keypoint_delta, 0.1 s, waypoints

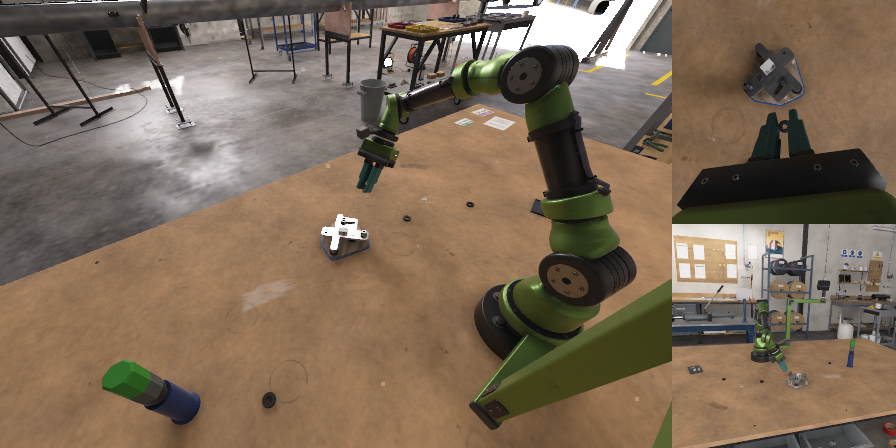R 82 428 585, -33 87 -37, -74 0 67, 16. Camera 550, 0 70 71, 100 0 0

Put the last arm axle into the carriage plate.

R434506459526499493525499472
